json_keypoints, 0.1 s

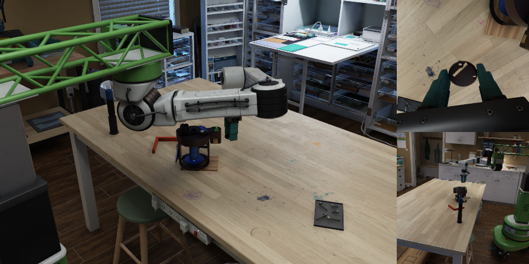R 726 -18 206, -1 0 -100, 52 85 -1, 47. Base. Camera -337 -894 896, 64 63 -44, 69 -72 -2
{"arm": {"points": [726.4, -17.4, 326.5, 708.1, -46.4, 206.6, 743.1, 11.1, 206.3]}, "base": [0.0, 0.0, 0.000]}

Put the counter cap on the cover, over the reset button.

{"arm": {"points": [755.6, 24.1, 339.8, 743.9, -4.7, 219.9, 766.8, 52.4, 219.8]}, "base": [0.0, -0.1, 0.000]}
